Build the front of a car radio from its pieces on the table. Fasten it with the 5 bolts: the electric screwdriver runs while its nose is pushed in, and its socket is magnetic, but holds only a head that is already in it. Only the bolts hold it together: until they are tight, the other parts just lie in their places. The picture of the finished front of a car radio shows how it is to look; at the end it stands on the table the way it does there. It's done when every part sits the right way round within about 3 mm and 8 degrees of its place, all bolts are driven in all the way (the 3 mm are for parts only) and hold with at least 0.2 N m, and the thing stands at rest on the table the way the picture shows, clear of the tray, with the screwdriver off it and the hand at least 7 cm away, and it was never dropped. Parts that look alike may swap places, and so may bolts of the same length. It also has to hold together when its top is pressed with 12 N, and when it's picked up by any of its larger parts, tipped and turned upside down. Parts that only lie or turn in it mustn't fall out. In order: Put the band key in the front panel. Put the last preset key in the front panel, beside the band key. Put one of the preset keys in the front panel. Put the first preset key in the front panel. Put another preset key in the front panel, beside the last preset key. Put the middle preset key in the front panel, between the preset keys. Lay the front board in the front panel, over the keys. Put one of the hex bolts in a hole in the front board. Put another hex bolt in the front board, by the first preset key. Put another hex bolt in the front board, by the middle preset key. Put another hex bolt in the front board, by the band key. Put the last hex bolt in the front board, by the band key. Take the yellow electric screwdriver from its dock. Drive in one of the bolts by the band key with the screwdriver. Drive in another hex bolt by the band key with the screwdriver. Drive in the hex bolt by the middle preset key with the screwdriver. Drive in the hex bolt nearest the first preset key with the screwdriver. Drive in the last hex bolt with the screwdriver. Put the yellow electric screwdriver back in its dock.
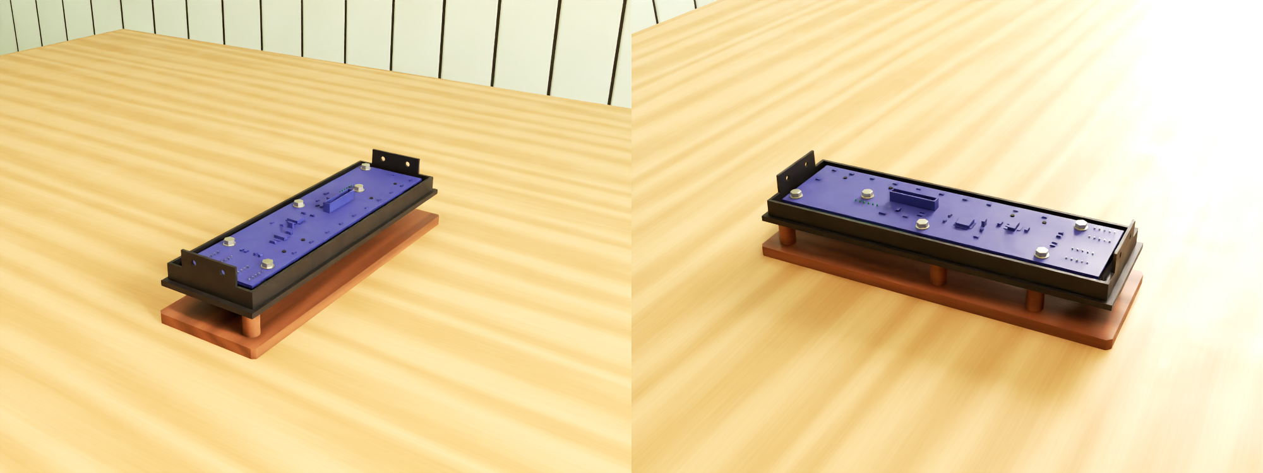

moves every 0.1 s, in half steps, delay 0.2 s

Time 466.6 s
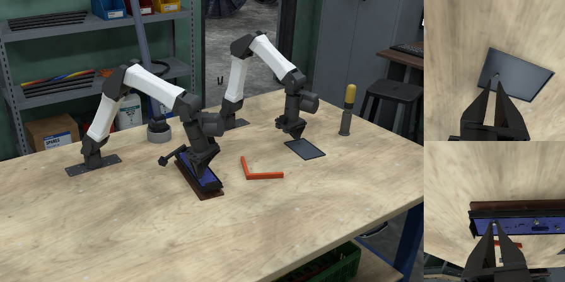C528 R488697557517597518442495581010 L585703641500600501556501417014

R501468498
R503464499
R502470501
R501480503
hold
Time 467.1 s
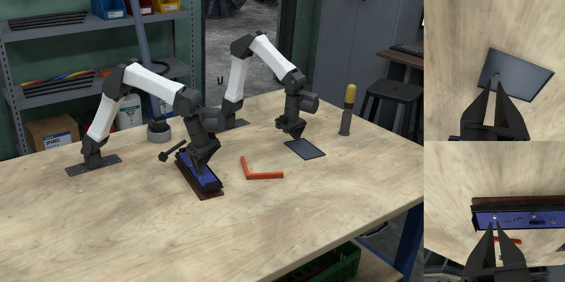C528 R488692557517597518442495581010 L585703641500600501556501417014

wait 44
L502502501
L502506501
L502514501
L498520499
L497526501
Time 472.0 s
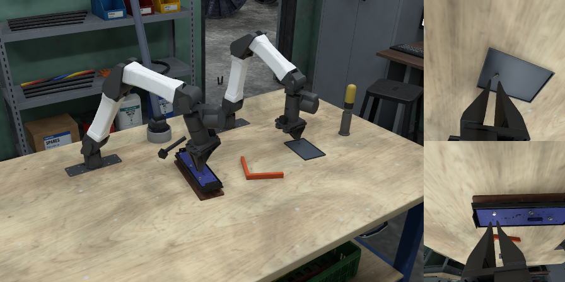C528 R488690557517597518442495581010 L585703640500600501555501417014

L497526501
L497522501
L496516500
hold
hold
